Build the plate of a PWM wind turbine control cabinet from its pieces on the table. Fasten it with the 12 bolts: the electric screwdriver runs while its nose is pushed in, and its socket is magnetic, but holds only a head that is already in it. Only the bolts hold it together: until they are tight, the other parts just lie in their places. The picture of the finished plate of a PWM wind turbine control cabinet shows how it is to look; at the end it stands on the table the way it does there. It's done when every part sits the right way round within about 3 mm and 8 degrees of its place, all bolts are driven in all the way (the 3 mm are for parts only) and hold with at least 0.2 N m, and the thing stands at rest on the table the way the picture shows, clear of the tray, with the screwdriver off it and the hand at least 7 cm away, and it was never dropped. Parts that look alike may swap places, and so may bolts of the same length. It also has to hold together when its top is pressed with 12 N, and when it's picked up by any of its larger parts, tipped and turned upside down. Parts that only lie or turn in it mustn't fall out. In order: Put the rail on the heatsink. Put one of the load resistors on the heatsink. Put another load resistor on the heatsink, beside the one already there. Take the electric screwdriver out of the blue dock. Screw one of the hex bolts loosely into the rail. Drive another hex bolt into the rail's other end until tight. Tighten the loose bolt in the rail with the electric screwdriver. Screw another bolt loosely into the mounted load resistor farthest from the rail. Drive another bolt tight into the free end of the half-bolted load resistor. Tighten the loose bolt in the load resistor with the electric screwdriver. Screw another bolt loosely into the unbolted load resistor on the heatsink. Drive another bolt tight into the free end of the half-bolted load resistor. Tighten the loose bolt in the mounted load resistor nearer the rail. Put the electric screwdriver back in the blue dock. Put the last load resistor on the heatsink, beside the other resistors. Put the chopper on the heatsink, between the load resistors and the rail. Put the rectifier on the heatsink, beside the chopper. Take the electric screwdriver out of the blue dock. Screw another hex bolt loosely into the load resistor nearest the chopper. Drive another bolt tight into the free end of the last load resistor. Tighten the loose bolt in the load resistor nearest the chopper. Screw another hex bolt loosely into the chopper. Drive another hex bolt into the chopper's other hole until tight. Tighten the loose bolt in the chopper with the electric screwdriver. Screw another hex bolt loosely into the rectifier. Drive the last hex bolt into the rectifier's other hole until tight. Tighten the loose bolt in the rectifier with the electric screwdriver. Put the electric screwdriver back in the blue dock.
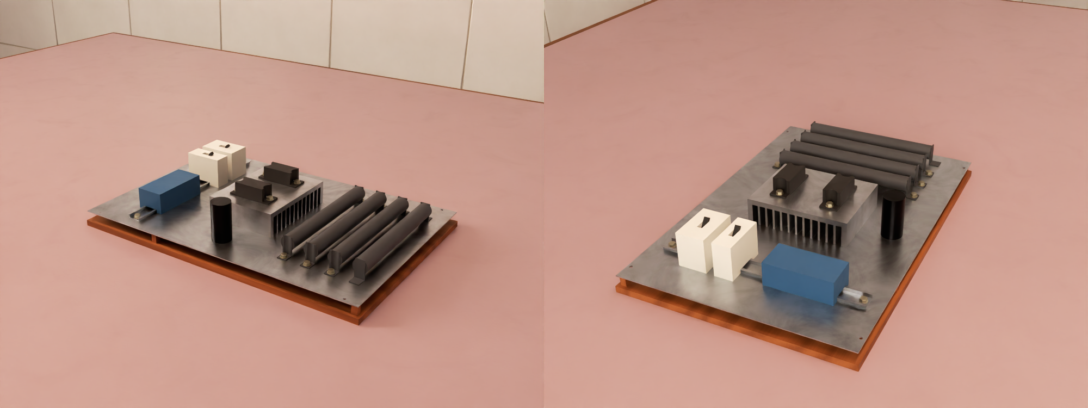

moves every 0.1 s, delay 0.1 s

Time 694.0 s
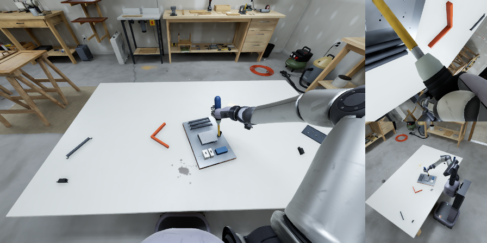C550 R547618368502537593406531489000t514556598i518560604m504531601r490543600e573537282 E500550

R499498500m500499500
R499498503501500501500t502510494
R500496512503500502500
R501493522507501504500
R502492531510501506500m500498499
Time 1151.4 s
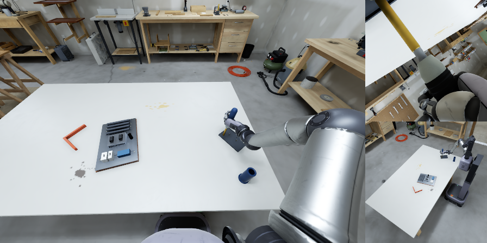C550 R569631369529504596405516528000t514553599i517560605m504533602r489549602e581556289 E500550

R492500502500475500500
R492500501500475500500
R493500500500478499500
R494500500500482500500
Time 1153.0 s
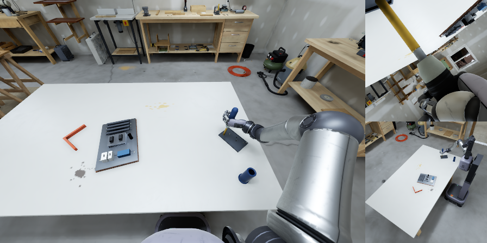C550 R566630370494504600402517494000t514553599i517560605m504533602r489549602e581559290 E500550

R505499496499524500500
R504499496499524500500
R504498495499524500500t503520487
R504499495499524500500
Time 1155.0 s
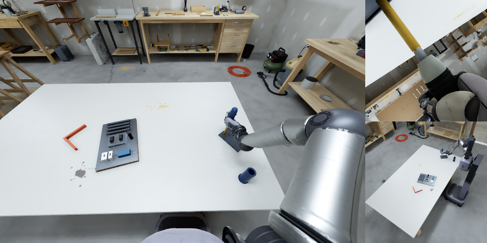C550 R573631369551504586415516550000t514554599i517561605m504533602r489549602e581556289 E500550

R503499514500475500500t503519487
R503499514500475500500t503518488
R503499513499474500500t502517489
R502500512499474500500t502516490i500494499m501494496
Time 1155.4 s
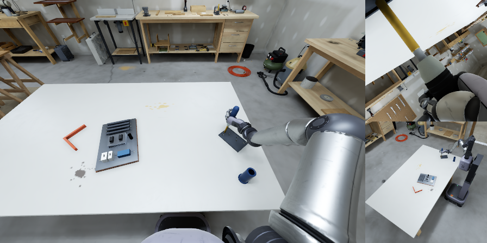C550 R573632374527503596405516526000t514555598i517561605m504533602r489549602e583560288 E500550

R501499511500474500500
R500499510500475499500t502517489
R500499510499479499500t502518488m501495497
R500499510499485500500
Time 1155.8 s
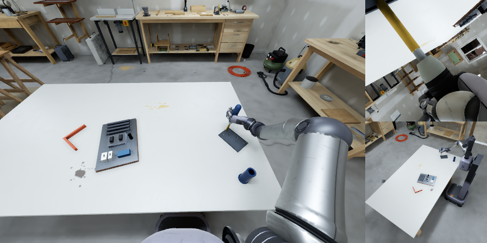C550 R573632378499503600401516499000t514554599i517561604m504533601r489549602e581566292 E500550

R502498510499492500500
R502497509t502517489
R502497507
R502497505
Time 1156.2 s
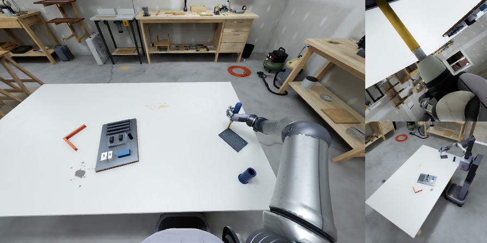C550 R574632382486504599402516485000t514555598i517561605m504533602r489549602e579572294 E500550

hold
Rm501494497
hold
R499498500
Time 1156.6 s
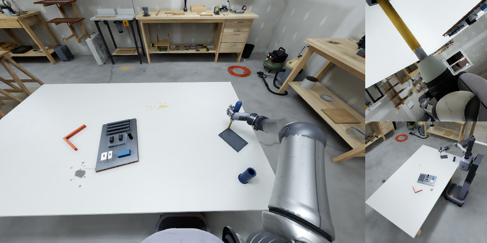C550 R575632383486505599402517485000t514554598i517561605m504534602r489549602e578574295 E500550

hold
Rm501493496
Rt502517489
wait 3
R499497499
R498495499
R498492499
R498490498
R498489496
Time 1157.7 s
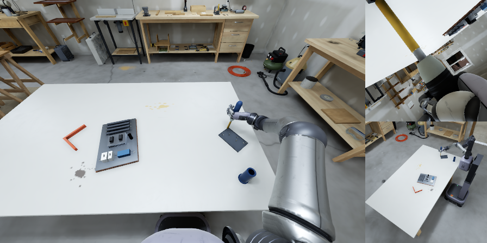C550 R574631383486504599402516485000t514554598i517561605m504533602r489549602e578573294 E500550

R498491496
R498494496499499500500m501493496
R498497496499498498500
R496499494499495496500
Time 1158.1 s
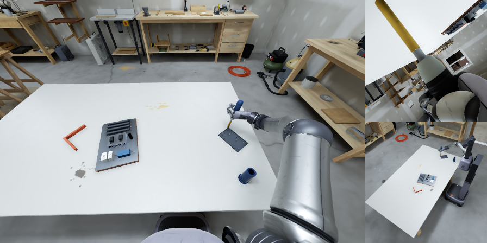C550 R574629383486504599402516485000t514554598i517561605m504533602r489549602e579570294 E500550

R494501491500492492500i501495500
R490503487500488489500
R488504484500485485500
R487505482500482484500t501517489i500494499
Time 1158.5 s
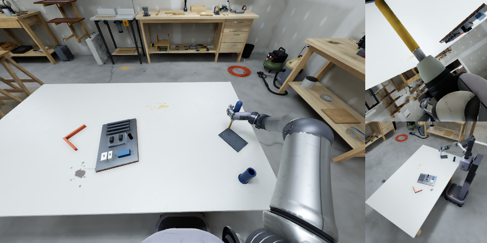C550 R573630380479506598405523478000t514554598i518561605m504533602r489549602e578569294 E500550

R487505481500482482500
R487506480500481482500
R486505480500481482500
R486505480500481482500
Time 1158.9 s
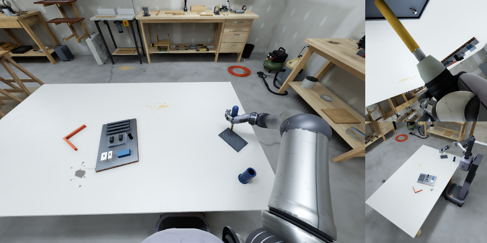C550 R568632375462511592417540461000t514554598i518561605m504533602r489549602e575566295 E500550

R486505480500481482500
R486505481500481482500e487487503
R485505482501481482500
R485505482502482482500
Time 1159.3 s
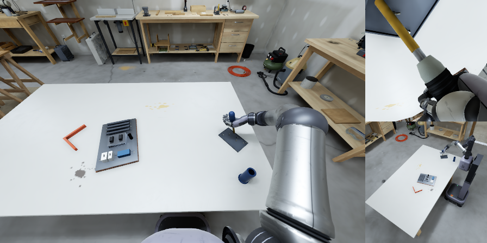C550 R563634369446519582436555446000t514554598i518561605m504533602r489549602e571562297 E500550

R484505481503482483500
R484505481505482484500
R484505481507481485500
R485506481509481485500m501493495
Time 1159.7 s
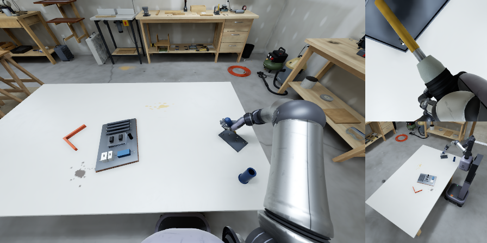C550 R559637363436528571459566437000t514554598i518561605m504533602r489549602e566557298 E500550

R486506481510481485500
R485506481510481485500m501493496
R484506481510481485500m501494497
R484506481510481485500
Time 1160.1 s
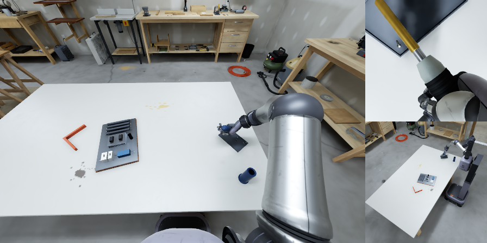C550 R554639357426532560484578439000t514554598i518561605m504532601r489549602e561553298 E500550

R485507482510481485500
R486509483510482486500m501493496
R488512485509484488500
R491516488508486490500
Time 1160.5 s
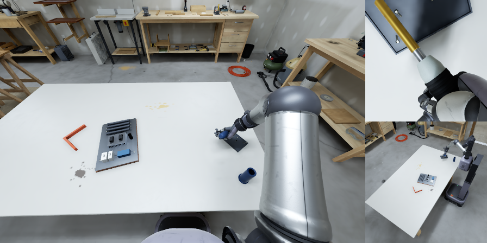C550 R549642351421537548509585448000t514554598i518561605m504533602r489549602e556548297 E500550

R494520492507489492500
R497524495506491494500
R498524497505493495500
R499521498504495496500t502516490
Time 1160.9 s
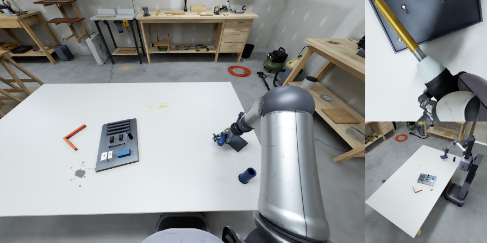C550 R547648348418541540523588458000t514554598i518561605m504533602r489549602e554550298 E500550

R500516499503496497500
R500509499
R500504499t502517489
R499501499
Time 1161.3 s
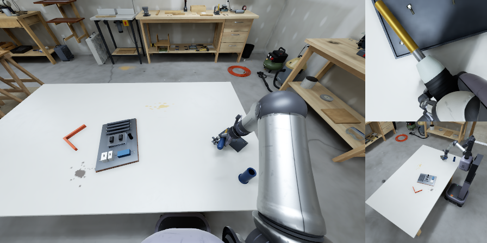C550 R547655348417542537528588463000t514554598i518561605m504533602r489549602e555554300 E500550

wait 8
Rm501493495
hold
hold
Rm501494497
R500499500500501499500
R500500501500502498500
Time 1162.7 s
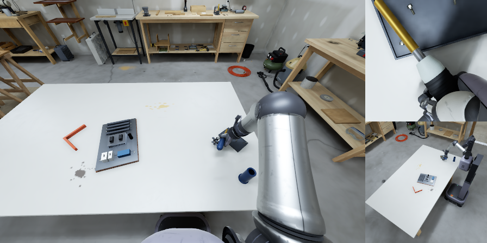C550 R547655348417542538528588463000t514554598i518561605m504532601r489549602e555554300 E500550

R499502503500502498500m501493496
R499503504500502498500
R498503504
hold
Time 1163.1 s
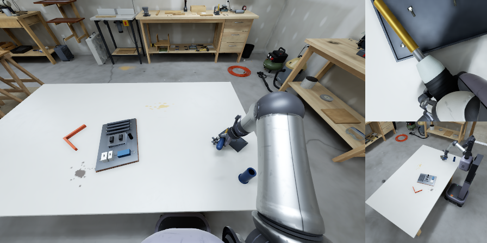C550 R547656349419543539529588463000t514554598i518561605m504533602r489549602e554554300 E500550

R498501501
R499500500500500500500
hold
hold
Rt502516490
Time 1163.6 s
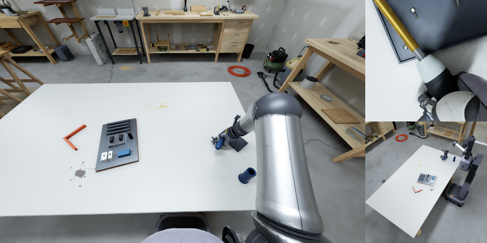C550 R547657350420544540530588463000t514554598i518561605m504533602r489549602e554555301 E500550

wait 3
R500499501
R501499501
R501499501
hold
R500499500
